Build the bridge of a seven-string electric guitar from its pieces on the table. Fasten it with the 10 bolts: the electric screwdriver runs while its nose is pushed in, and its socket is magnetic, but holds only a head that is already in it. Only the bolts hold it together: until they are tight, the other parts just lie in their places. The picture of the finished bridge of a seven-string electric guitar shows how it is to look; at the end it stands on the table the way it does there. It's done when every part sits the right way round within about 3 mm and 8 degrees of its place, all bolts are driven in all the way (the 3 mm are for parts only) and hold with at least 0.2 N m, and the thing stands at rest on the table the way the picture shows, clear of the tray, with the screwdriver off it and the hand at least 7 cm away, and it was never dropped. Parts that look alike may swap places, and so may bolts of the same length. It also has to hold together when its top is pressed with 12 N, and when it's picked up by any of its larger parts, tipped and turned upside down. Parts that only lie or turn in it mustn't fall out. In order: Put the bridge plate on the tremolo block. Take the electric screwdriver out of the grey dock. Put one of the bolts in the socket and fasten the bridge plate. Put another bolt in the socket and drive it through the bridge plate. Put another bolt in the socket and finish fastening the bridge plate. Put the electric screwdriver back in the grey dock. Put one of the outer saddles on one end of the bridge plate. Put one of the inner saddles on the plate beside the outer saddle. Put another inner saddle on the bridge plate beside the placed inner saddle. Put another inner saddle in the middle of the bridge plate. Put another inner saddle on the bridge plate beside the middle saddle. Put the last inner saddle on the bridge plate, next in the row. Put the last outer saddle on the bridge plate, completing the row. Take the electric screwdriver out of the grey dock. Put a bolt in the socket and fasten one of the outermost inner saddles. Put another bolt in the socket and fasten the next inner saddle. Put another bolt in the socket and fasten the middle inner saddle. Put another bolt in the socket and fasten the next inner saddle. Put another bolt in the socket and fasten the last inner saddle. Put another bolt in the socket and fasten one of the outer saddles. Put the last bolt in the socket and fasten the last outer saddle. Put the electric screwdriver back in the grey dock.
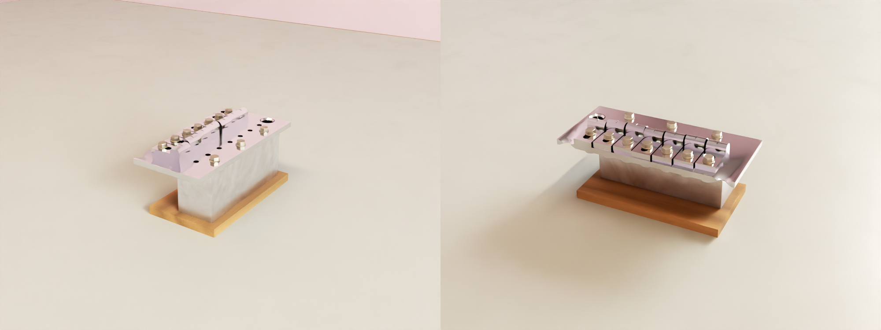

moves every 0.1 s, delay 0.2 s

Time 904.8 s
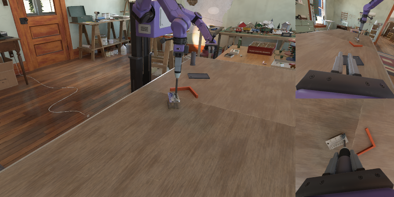C526 R539581505499600499523502597034e503479562 L620593642477512403403499523016e612543762

R500505500
R500506500
hold
hold
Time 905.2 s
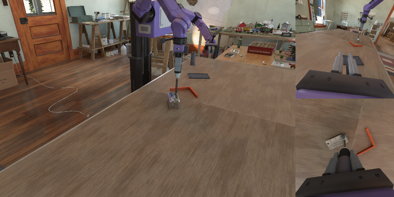C526 R539581505499600499523502597034e504479562 L620593642477512403403499523016e612543762

hold
R499506500
hold
hold
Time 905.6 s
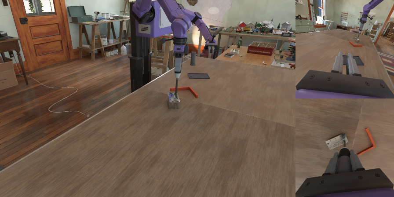C526 R539582505499600498523502597034e504479562 L620593642477512403403499523016e612543762

hold
hold
hold
R499506500
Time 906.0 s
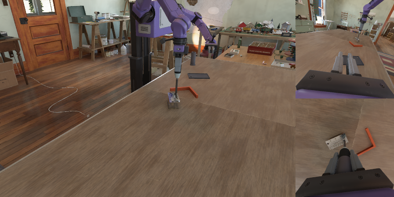C526 R539582505499600498523502597034e504479562 L620593642477512403403499523016e612543762

hold
hold
hold
R500506499
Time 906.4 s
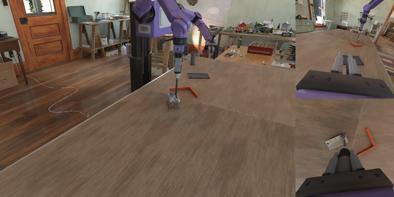C526 R539582505499600498523502597034e503479562 L620593642477512403403499523016e612543762

hold
hold
R499506500
hold
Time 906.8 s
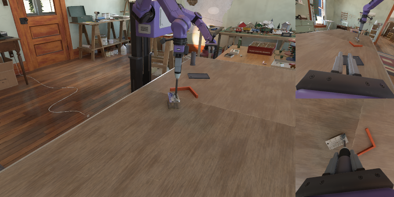C526 R539582505499600499522502598034e504480562 L620593642477512403403499523016e612543762

hold
hold
hold
hold
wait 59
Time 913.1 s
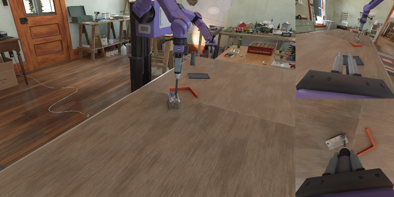C526 R539582505499600499523502597034e503479562 L620593642477512403403499523016e612543762

hold
hold
hold
hold
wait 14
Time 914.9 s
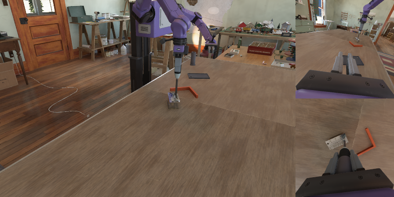C526 R539582505499600499523502597034e503479562 L620593642477512403403499523016e612543762

hold
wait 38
R500504500 L500500497501499501500
R500496500 L502501491503496506500
R500485500 L503501483505493511500
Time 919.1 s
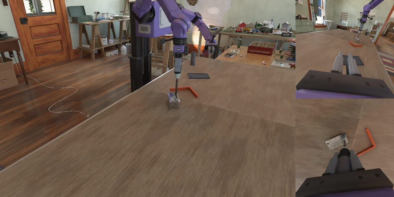C526 R539582505499600499523502597034e503479562 L620593642477512403403499523016e612543762

R500473501 L504501478507491514500
R502464503 L504500477508490516500
R508465515500500499500 L504500478509489516500
R516473528500500498500 L504502478509489516500
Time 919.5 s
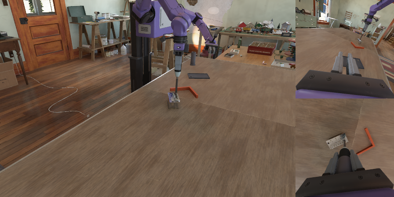C526 R539576505499600499523501597034e502476565 L621593636483516403402484514016e614544759

R524480539501500497500 L504503476509489516500
R528485545502500497500 L504503476509489517497
R529487549 L504502476510490516509
R529488550502500498500 L503502476510490516497
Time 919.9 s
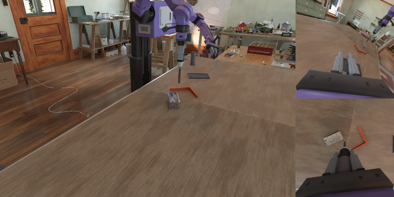C526 R544567513501600499523501597034e501470571 L622593628491523403406466500016e616545755

R529488549 L504502477510489516500
R530488548 L503503477510489516500
R529487547 L504501476510489515497
R528487547 L502501476510489515500
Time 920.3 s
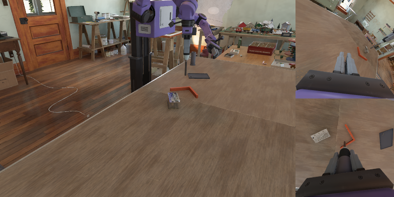C526 R554563531504600501523498597034e503463580 L624594619497534406417447484010e620545747

R527487548501499501500 L500503477510489515497
R527488550 L497505478511489515500e508497471
R527488550500500502500 L492507480511489515500
R526489548499500502500 L488508482511489515500
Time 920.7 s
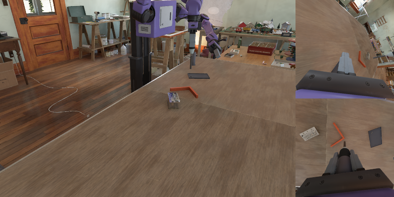C526 R566558550503600501523498597034e508459592 L624594609503546412434434464000e624545735

R524490542499500502500e515496529 L482510485512489514500
R520491537499500502500 L479510487512489513500
R515493528499500502500 L477510490512489513500
R511495520 L477511492512488513500
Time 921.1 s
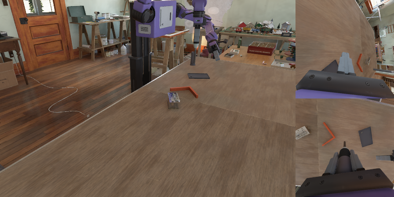C526 R575555567500600500523500597034e513457603 L620597602504559420453430446000e625546725

R507497511 L476511494513488513500
L475511495513488512500
L474512497514488511500
L474512499514488511500
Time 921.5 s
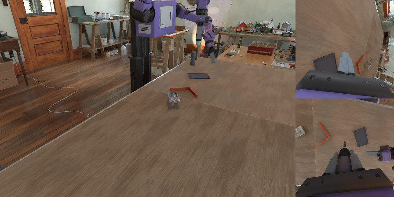C526 R578553573499600499523501597034e515457607 L613601599505570429471433432000e625547718

L474512500514488510500
L474512500514488510500
L474512500514487509500
L474512501515487509500
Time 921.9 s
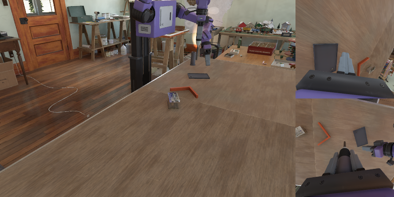C526 R579553573499600499523501597034e515457606 L602606598503583445494445417000e623548706

L473512501515487508500
L473512500516487507500
L473512500516486506500
L474512501516486505500
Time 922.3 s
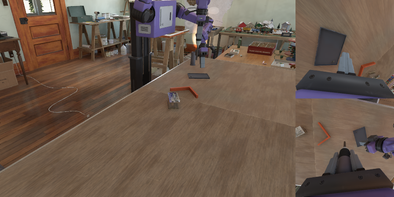C526 R579553573499600499523501597034e515457606 L593610597501592461514462409000e619548695

L474513502515486504500
L474513502516486504500
L475514502516487503500
L477514502515487502500
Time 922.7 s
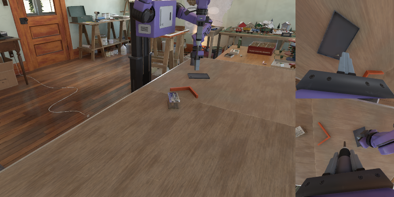C526 R579553573499600499523501597034e515457606 L584615597500598481533482407000e613548683

L485516501511490501500
L492516500507494500500
L498511500
L500505500
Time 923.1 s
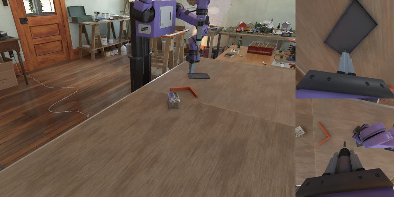C526 R579553573499600499523501597034e515457606 L577621597499600498546498411000e606550675

hold
hold
hold
hold
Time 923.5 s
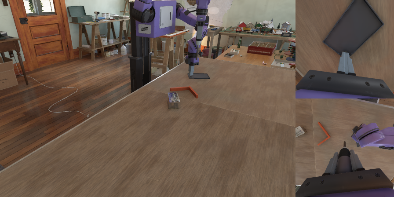C526 R579553573499600499523501597034e515457606 L577623597499600499547500412000e605550674

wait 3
L500501500
L500502500
L499504500
L499504500
L499504500
L500503500
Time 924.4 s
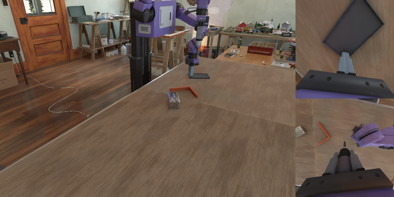C526 R579553573499600499523501597034e515457606 L577624597499600499547500412000e605550674

L500503500
L500503500
L500499500
L500498501
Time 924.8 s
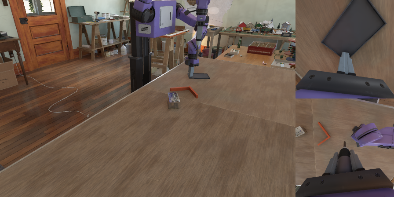C526 R579553573499600499523501597034e515457606 L576625596499600499547500412000e604551674

hold
hold
hold
hold
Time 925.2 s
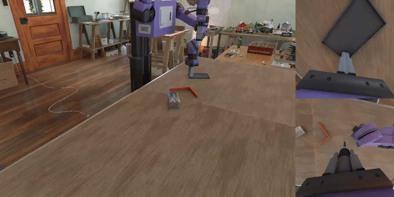C526 R579553573499600499523501597034e515457606 L576625597499600499547500412000e604551674

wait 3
L502500501
L503500502
L504500503
L504500503
L504500503
L504500503
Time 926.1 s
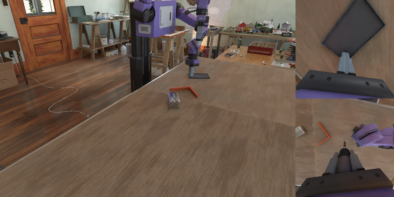C526 R579553573499600499523501597034e515457606 L577625597499600499547500412000e605551675

L504500503
L505501503
L504501503
L504501503
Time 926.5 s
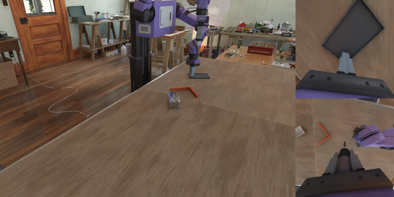C526 R579553573499600499523501597034e515457606 L579625598499600499547500412000e606551676

L504500504
L504500504
L504501503
L504500502
